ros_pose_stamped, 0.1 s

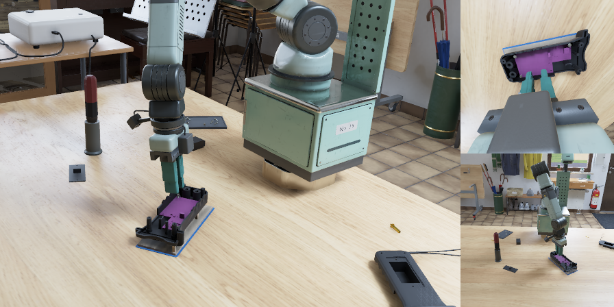R 402 17 846, -7 10 -99, 85 53 0, 17. Camera 1019 914 1405, -59 -70 -40, -78 63 6
pose: {position: {x: 0.4023, y: 0.0171, z: 0.8464}, orientation: {x: -0.485, y: -0.873, z: -0.027, w: 0.053}}
gripper: {position: 0.0173}

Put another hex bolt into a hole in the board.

pose: {position: {x: 0.3862, y: -0.0288, z: 0.8612}, orientation: {x: -0.483, y: -0.869, z: -0.051, w: 0.100}}
gripper: {position: 0.0121}
